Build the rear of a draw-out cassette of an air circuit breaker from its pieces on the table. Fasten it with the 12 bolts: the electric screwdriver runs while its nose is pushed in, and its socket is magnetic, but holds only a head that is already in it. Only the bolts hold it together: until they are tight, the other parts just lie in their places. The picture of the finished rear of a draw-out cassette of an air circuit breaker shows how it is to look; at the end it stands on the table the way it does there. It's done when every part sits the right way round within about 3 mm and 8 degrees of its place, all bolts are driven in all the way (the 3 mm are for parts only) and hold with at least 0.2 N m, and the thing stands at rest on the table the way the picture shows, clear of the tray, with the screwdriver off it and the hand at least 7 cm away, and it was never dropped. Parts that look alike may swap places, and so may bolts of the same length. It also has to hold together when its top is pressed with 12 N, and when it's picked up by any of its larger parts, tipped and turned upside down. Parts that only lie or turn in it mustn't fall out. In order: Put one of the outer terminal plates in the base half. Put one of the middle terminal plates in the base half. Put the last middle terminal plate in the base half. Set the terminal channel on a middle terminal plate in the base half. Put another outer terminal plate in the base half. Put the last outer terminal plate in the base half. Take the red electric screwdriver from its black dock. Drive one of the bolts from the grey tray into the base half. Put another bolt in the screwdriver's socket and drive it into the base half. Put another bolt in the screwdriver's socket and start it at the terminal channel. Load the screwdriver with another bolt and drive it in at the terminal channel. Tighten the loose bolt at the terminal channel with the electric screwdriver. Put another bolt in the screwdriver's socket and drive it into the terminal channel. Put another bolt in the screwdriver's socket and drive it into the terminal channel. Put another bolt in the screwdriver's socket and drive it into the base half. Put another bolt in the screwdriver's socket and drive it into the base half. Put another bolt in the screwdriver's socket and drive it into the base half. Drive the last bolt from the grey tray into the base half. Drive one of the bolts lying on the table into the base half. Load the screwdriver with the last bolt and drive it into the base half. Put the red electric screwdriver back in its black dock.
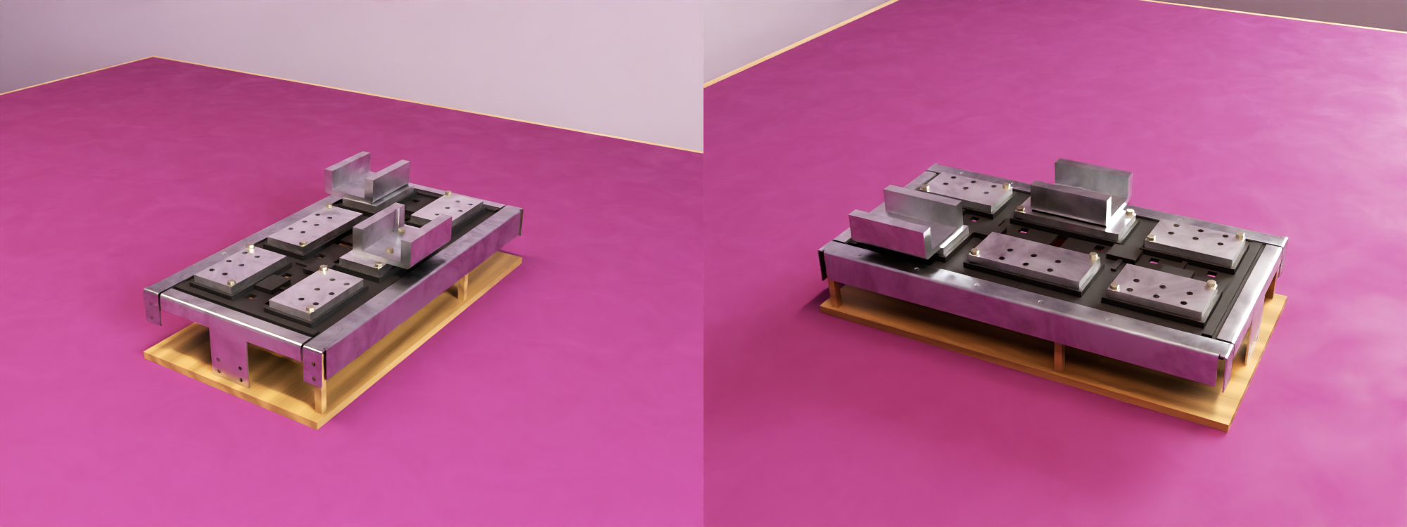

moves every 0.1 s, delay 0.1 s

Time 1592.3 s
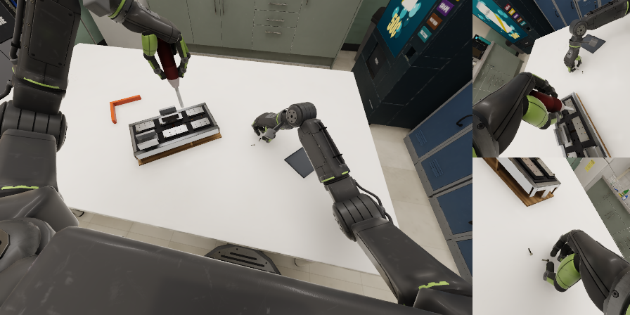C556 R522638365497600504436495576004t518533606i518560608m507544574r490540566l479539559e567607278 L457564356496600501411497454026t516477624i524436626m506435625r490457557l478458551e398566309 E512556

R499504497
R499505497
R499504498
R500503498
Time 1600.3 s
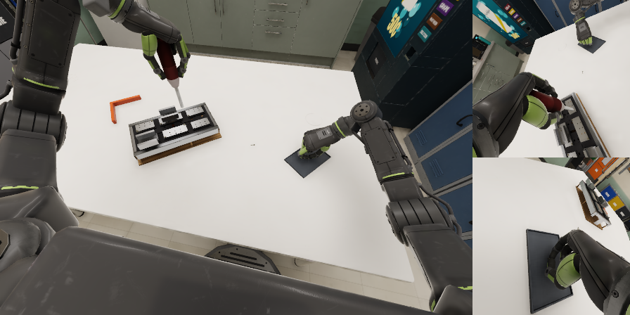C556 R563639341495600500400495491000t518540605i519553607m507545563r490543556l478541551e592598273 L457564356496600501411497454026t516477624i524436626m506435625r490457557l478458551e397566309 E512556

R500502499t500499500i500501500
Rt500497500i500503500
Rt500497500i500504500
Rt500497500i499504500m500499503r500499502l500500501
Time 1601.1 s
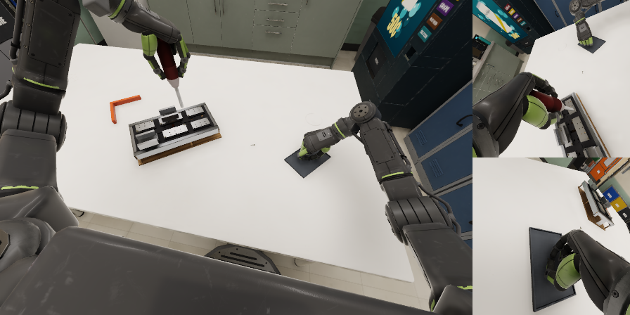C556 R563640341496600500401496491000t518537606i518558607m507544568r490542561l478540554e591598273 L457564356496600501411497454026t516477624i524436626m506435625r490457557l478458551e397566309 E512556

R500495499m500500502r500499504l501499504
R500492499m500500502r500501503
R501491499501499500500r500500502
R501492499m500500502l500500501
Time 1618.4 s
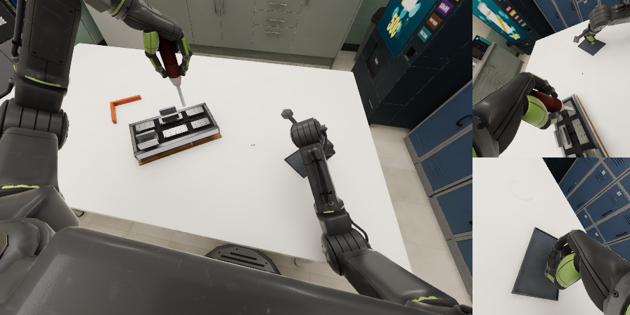C556 R562634340498600500590502544000t518540605i519553607m507545563r490543556l478542551e561620263 L460562355497600501411498454026t516477624i524436626m506435625r490457557l478458551e399565311 E512556

R493488500496488514500 L522489492500500497500
R493489499497488514500e504495507 L523490492500500497500
R493490499497488514500e512494506 L523492493500500497500
R493490500498488514500e519492506 L523493493500500497500
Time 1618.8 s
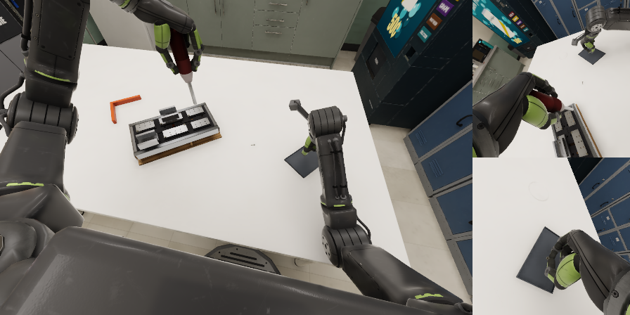C556 R558629340479598493578521558000t518540605i519553607m507545563r490543556l478542551e562618266 L468558353501600501411501454026t516477624i524436626m506435625r490457557l478458551e404564314 E512556

R492490500498489515500e521491506 L523493493500500497500
R491490500499489515500e521491505 L523494494500500497500
R491489500500489515500e521492503 L523496494500500497500
R490490500500489516500e520492502 L523496493500500497500
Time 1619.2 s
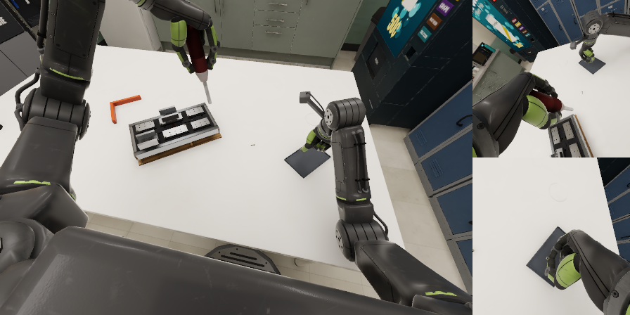C556 R553625340461591485561538570000t518540605i519553607m507545563r490543556l478542551e570615268 L478556350505600501411505454026t516477624i524436626m506435625r490457557l478458551e409564317 E512556

R490491500500490516500e519492500 L523496493500500497500
R490492500501491516500e519493499 L522497493500500498500
R489492500501491516500e519493498 L522498493500500498500
R488491499502491517500t501504498e517493497 L523498493500500497500
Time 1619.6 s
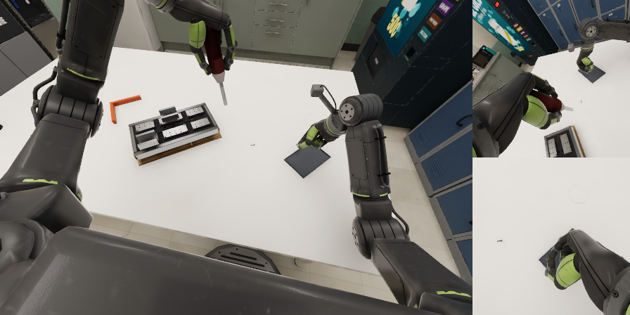C556 R548621340444580478539549578000t518540605i519553607m507545563r490543556l478542551e579611268 L488556348509600500412508454026t516477624i524436626m506435625r490457557l478458551e414564319 E512556

R488491500503491517500e512495497 L523497493500500497500
R488491500503492517500 L523498492500500497500
R489492500503492517500 L523497493501500497500
R488493500503493517500 L523497494500500497500
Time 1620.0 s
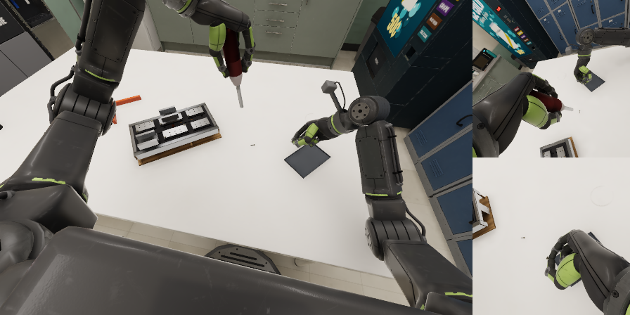C556 R542617340430565472516553584000t518540605i519553607m507545563r490543556l478542551e583610267 L498556345513599500412512454026t516477624i524436626m506435625r490457557l478458551e420565321 E512556

R488493500504494517500 L523497494500500497500
R487493500504494517500 L523497492500500496500
R487493500505494517500 L522497492500500496500
R487494499505495518500 L518498493500500497500
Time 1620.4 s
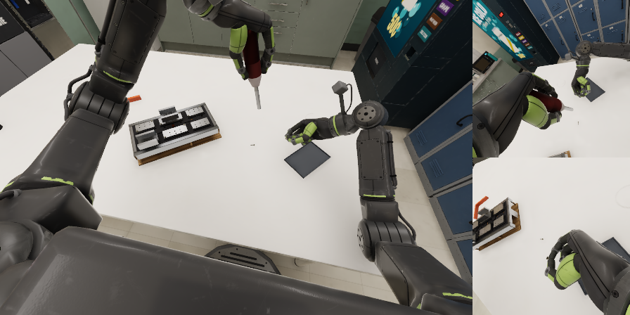C556 R536614340419548467494549587000t518540605i519553607m507545563r490543556l478542551e579612266 L508555343518598500413516454026t516477624i524436626m506435625r490457557l478458551e426565323 E512556

R488494499505496518500e496505496 L514498495500500498500
R489493499505496517500 L509498496
R489494499505497517500e496504496 L505498498500500499500
R489494500506498518500e499503495
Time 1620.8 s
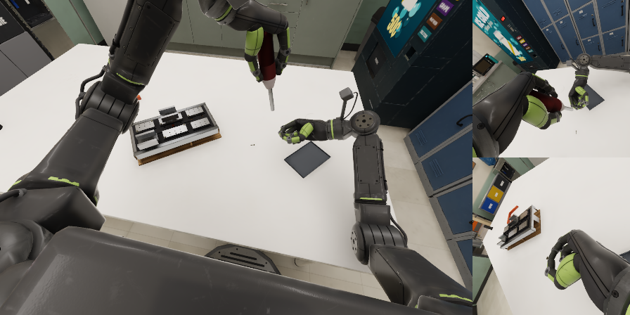C556 R531611340411528464476538589000t518540605i519553607m507545563r490543556l478542551e576615265 L515555341521598500413519454026t516477624i524436626m506435625r490457557l478458551e430566324 E512556

R490495500506498518500e502502495 L500498499
R490495499505499518500e497504496
R489495498505499518500e495505496
R490494498506500518500e496504496
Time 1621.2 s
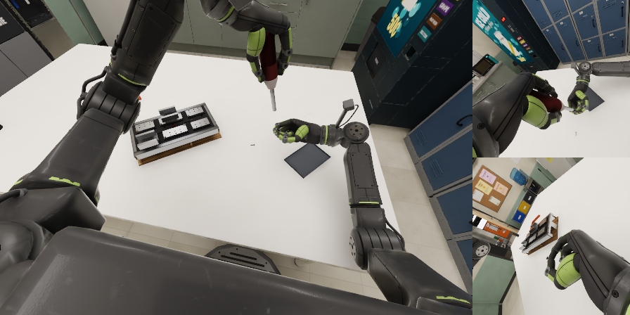C556 R526608341408507462465523591000t518540605i519553607m507545563r490543556l478542551e575616262 L515555341522598500413519454026t516477624i524436626m506435625r490457557l478458551e431566324 E512556

R491494499506501517500e497503497
R491495499505501515500e495503498
R492496498503501512500e495503499
R494496499502501508500
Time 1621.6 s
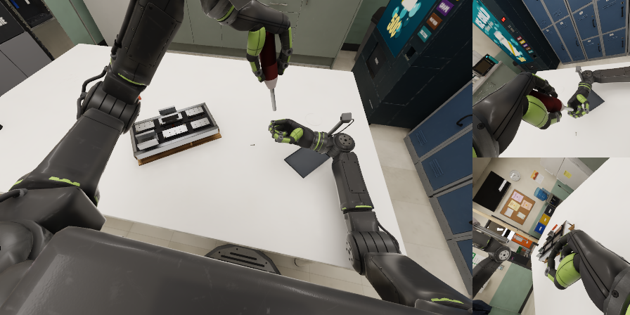C556 R522605340408487462461505592000t518540605i519553607m507545563r490543556l478542551e574618261 L515555341522598500413519454026t516477624i524436626m506435625r490457557l478458551e431566324 E512556

R496497499e500500501
R498498499501500502500
Re505498501
hold
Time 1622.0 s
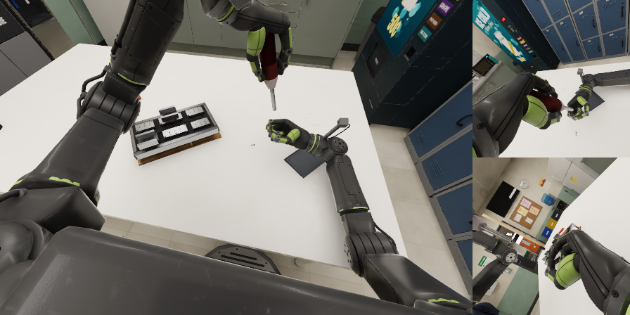C556 R520604340409481463462500592000t518540605i519553607m507545563r490543556l478542551e573618260 L515555341522598500413519454026t516477624i524436626m506435625r490457557l478458551e431566324 E512556

hold
R500498498
hold
hold
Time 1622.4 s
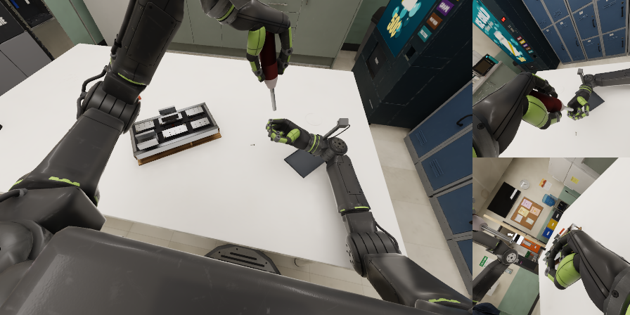C556 R520604340409481462462500592000t518540605i519553607m507545563r490543556l478542551e574618260 L515555341522598500413519454026t516477624i524436626m506435625r490457557l478458551e431566324 E512556

hold
hold
hold
Rt501504499
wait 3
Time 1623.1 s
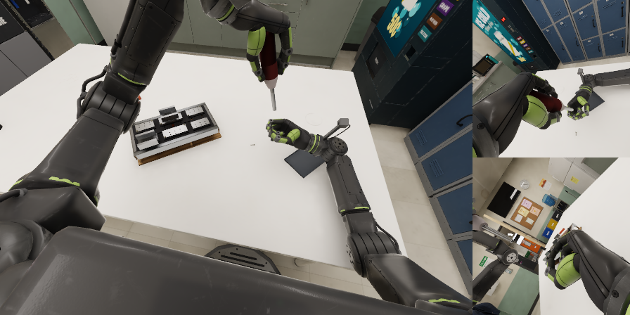C556 R520604340409481463462500592000t518541606i519553607m507545563r490543556l478542551e574618260 L515555341522598500413519454026t516477624i524436626m506435625r490457557l478458551e431566324 E512556

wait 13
Lm499506498
L500499498
L501500499501501501500
L502502499501502502500
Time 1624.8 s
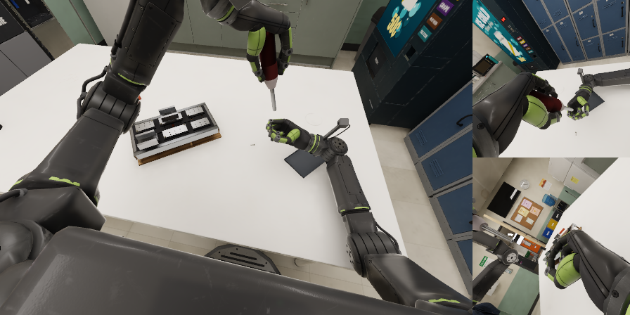C556 R520604340409481462462500592000t518541606i519553607m507545563r490543556l478542551e574618260 L515555341522598500413519454026t516477624i524436626m505436625r490457557l478458551e431566324 E512556

L504505499501503504500
L507511499501506507500
L511517500502508509500
L514521500502510511500
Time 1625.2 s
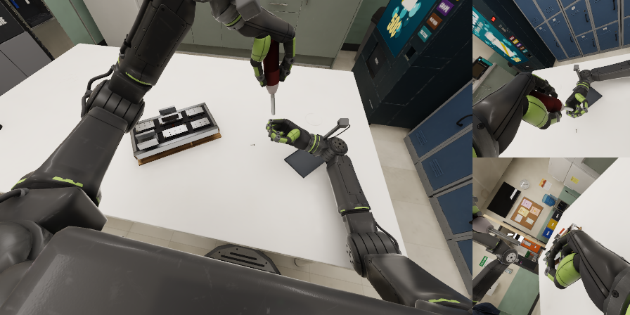C556 R520604340409481462462500592000t518541606i519553607m507545563r490543556l478542551e574618260 L518559341514599500409513461026t516477624i524436626m505436625r490457557l478458551e433566324 E512556

L514522499502510512500
L512519499502508510500
L508515500501506507500t500486496
L504509500500503504500
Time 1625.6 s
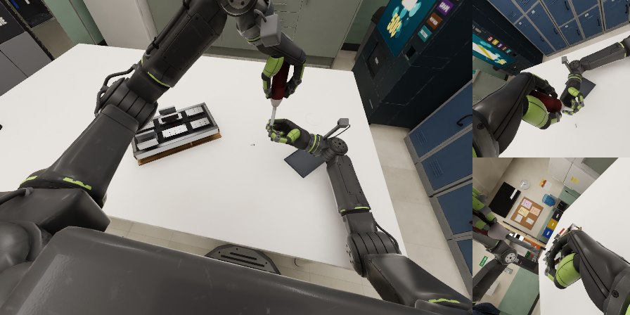C556 R520604340409481462462500592000t518541606i519553607m507545563r490543556l478542551e574618260 L522569341498600502404499473026t516477624i524436626m505436625r490457557l478458551e440565325 E512556

L501504500500502501500
hold
L499499499
hold
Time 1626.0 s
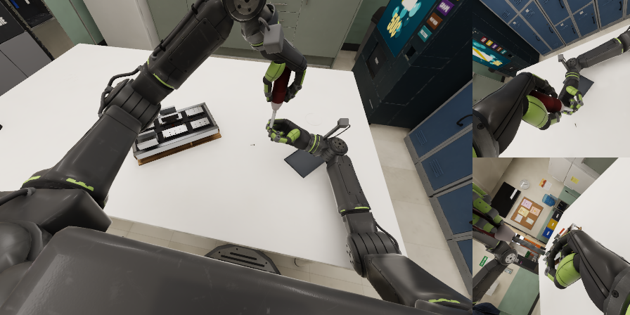C556 R520604340409481462462500592000t518541606i519553607m507545563r490543556l478542551e574618260 L523571342496600502403497476026t515478624i524437626m505436625r490457556l478458551e441566325 E512556

hold
Rt500504498
hold
hold
hold
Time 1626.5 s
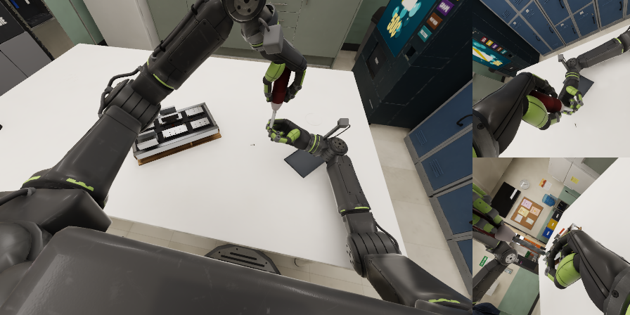C556 R520604340409481462462500592000t518541606i519553607m507545563r490543556l478542551e574618260 L523571342496600502403497476026t515478624i524437625m505436625r490457556l478458551e441566325 E512556

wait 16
Li498508497
hold
hold
Lm501505498
R500498500
R501497501
R502496502499500501500
R502495502 Lm500506498
R501496501
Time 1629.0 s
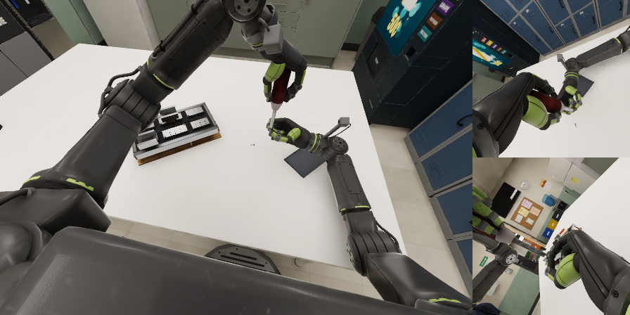C556 R521603341409480463462500592000t518541606i519553607m507545563r490543556l478542551e574618261 L523571342496600502403497476026t515478624i524437625m506436625r490457556l478458551e441566325 E512556

R500497500
R499498499
hold
R498498498
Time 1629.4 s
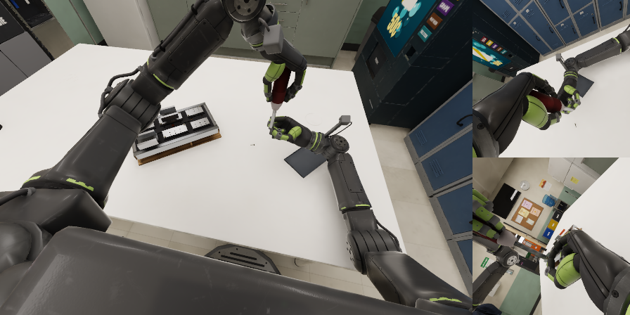C556 R521602342410479463462501592000t518541606i519553607m507545563r490543556l478542551e574617261 L523571342496600502403497476026t515478624i524437625m506436625r490457556l478458551e441566325 E512556

Li499508498
R500498498
hold
R501498499
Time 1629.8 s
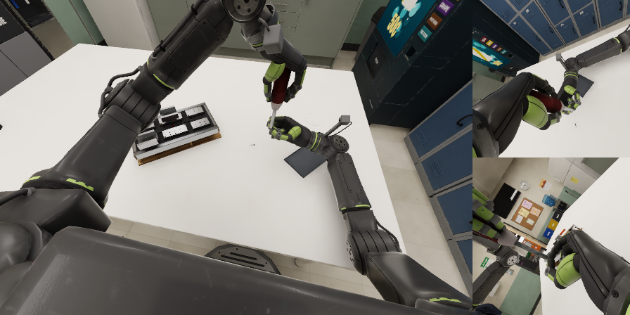C556 R521602341410479463462501592000t518541606i519553607m507545563r490543556l478542551e574617261 L523571342496600502403497476026t515478624i524437625m506436625r490457556l478458551e441566325 E512556

R501497500 Lt501486497
R500497501
R498498501
R498498500 L499498499500500501500
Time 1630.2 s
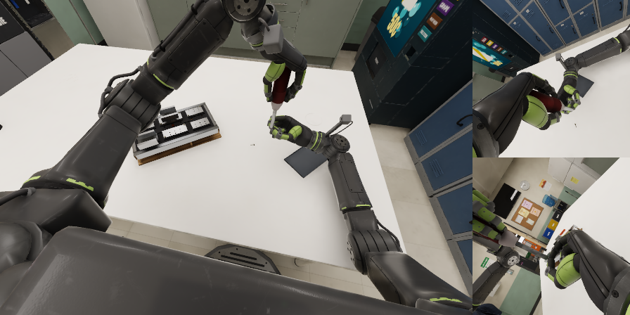C556 R521601342410479463462501592000t518541606i519553607m507545563r490543556l478542551e574617261 L523571342497600502403497476026t515478624i524437626m506435625r490457556l478458551e441566325 E512556

R499497498
R500497497 L500499498
R501498497
hold
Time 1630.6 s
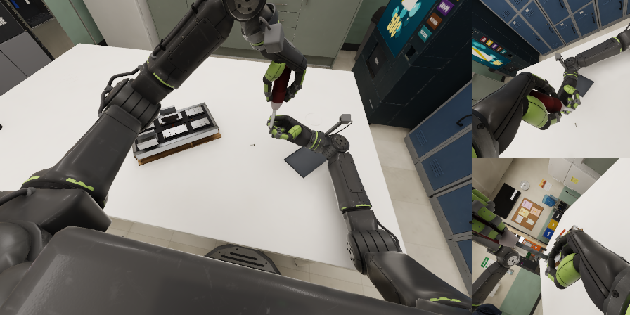C556 R521601341410479463462501592000t518541606i519553607m507545563r490543556l478542551e574617261 L523571342496600502403497476026t515478624i524437626m506436625r490457556l478458551e441565325 E512556

R500498500
R500499500
R499501499
R499502499
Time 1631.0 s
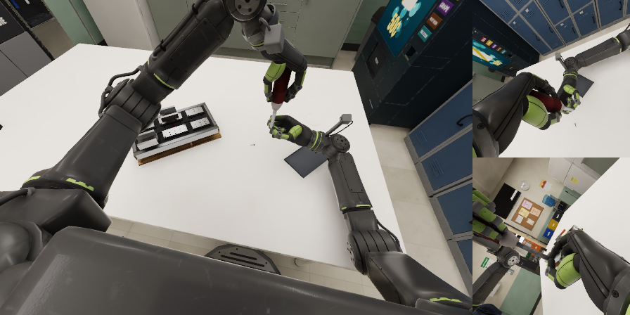C556 R521601341410479463462501592000t518541606i519553608m507545563r490543556l478542551e574617261 L523571342496600502403497476026t515478624i524437626m506435625r490457556l478458551e441566325 E512556

R500503499t501504497
R500502499
hold
hold
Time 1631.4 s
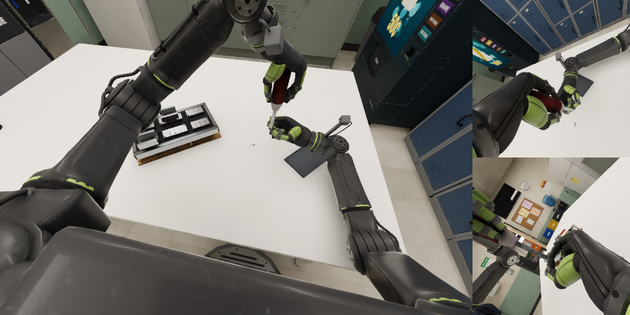C556 R521602341410479463462501592000t518541606i519553607m507545563r490543556l478542551e574617261 L523572342496600502403496476026t516478624i524437626m506435625r490457556l478458551e441566325 E512556

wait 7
Lt501486497
hold
hold
hold
hold
Lm499507497
hold
hold
hold
